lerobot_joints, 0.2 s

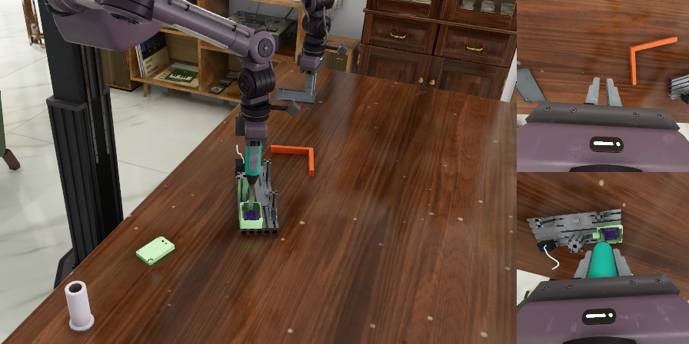R joints 105 30 -126 91 -61 12 -57, 521 -182 184, 0 0 -100, 43 -90 0, 36. L joints 92 49 -109 85 -73 3 -55, 525 301 172, 0 0 -100, -2 -100 0, 12. Torso joints 801. Base. Camera 899 -1228 873, -28 79 -54, 93 35 4
{"right_j1.pos": 104.7, "right_j2.pos": 30.5, "right_j3.pos": -126.2, "right_j4.pos": 90.5, "right_j5.pos": -61.0, "right_j6.pos": 12.3, "right_j7.pos": -56.5, "right_grip.pos": 33, "left_j1.pos": 92.0, "left_j2.pos": 48.9, "left_j3.pos": -108.9, "left_j4.pos": 84.8, "left_j5.pos": -72.5, "left_j6.pos": 2.6, "left_j7.pos": -54.9, "left_grip.pos": 11, "t1.pos": 801.0, "forward.pos": 0.0, "left.pos": 0.0, "turn_left.pos": 0.0}

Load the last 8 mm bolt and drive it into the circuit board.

{"right_j1.pos": 105.4, "right_j2.pos": 30.6, "right_j3.pos": -125.9, "right_j4.pos": 90.9, "right_j5.pos": -61.6, "right_j6.pos": 12.6, "right_j7.pos": -56.4, "right_grip.pos": 24, "left_j1.pos": 92.0, "left_j2.pos": 49.0, "left_j3.pos": -108.9, "left_j4.pos": 84.9, "left_j5.pos": -72.5, "left_j6.pos": 2.6, "left_j7.pos": -54.9, "left_grip.pos": 11, "t1.pos": 801.1, "forward.pos": 0.0, "left.pos": 0.0, "turn_left.pos": 0.0}
